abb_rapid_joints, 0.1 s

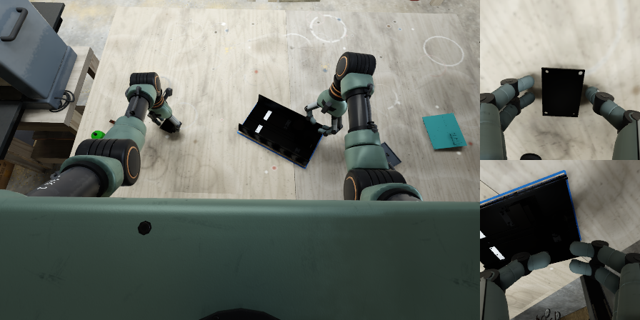R joints 22 6 74 13 -107 135, 498 -253 139, -18 12 -98, -70 -71 4, 21, tips 0 -19 130, 12 19 131, -12 18 131. L joints 33 5 40 4 -72 61, 563 285 32, 0 0 -100, -44 -90 -1, 63, tips 0 41 145, 12 -40 146, -12 -40 146. Torso joints 855. Base. Camera 111 1 830, 36 0 -93, 1 -100 0
T_ROB_R: MoveAbsJ [22.4,5.9,74.4,12.7,-107.1,134.8], vmax, fine, tool0;
T_ROB_R: g_MoveTo 20.7;
T_ROB_R: Set_thumb [0.0,-19.4,129.8];
T_ROB_R: Set_index [11.5,18.9,131.1];
T_ROB_R: Set_middle [-11.5,17.9,130.8];
T_ROB_L: MoveAbsJ [32.7,4.5,39.7,3.7,-72.1,60.7], vmax, fine, tool0;
T_ROB_L: g_MoveTo 63.2;
T_ROB_L: Set_thumb [0.0,40.6,145.1];
T_ROB_L: Set_index [11.5,-39.5,146.3];
T_ROB_L: Set_middle [-11.5,-39.9,146.3];
Set_torso [855.0];
Set_base [0.0,0.0,0.0];

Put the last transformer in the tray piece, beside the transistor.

T_ROB_R: Set_thumb [0.0,-19.2,129.9];
T_ROB_R: Set_index [11.5,19.3,131.1];
T_ROB_R: Set_middle [-11.5,17.7,130.2];
T_ROB_L: MoveAbsJ [32.6,4.5,39.8,3.7,-72.0,60.7], vmax, fine, tool0;
T_ROB_L: g_MoveTo 61.2;
T_ROB_L: Set_thumb [0.0,38.2,145.1];
T_ROB_L: Set_index [11.5,-37.2,146.3];
T_ROB_L: Set_middle [-11.5,-37.5,146.3];
Set_base [-0.1,0.0,0.0];
